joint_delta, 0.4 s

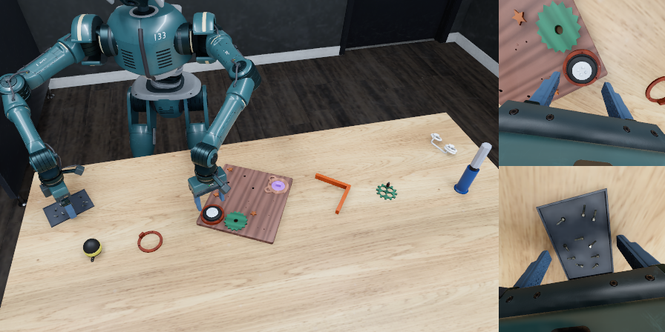R joints 81 40 -101 74 -93 73 -91, 542 -266 23, 0 -1 -100, 81 59 0, 110. L joints 95 27 -117 60 -73 71 -122, 595 234 82, 1 0 -100, 48 -88 0, 70. Torso joints 351. Base. Camera 1377 351 1044, -70 1 -72, 2 100 -1

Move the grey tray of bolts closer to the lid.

R489493498488496489497500 B500500500
